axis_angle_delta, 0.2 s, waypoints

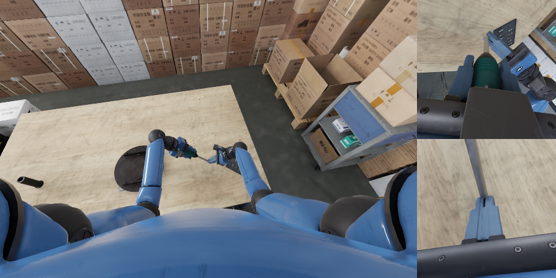R 461 -20 90, 0 69 -73, 100 0 0, 1. L 462 83 205, 0 -62 -79, 51 -68 53, 37. Base. Camera 97 -1 993, 50 -1 -87, -2 -100 0

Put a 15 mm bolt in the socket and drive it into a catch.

right position: 0.0 0.1 0.1; rotation: 0.99 -0.15 0.07 0.3; gripper: 0.0
left position: 0.0 -0.1 -0.1; rotation: -0.11 -0.61 -0.78 0.4; gripper: 2.7
base: 0.0 0.0 0.0
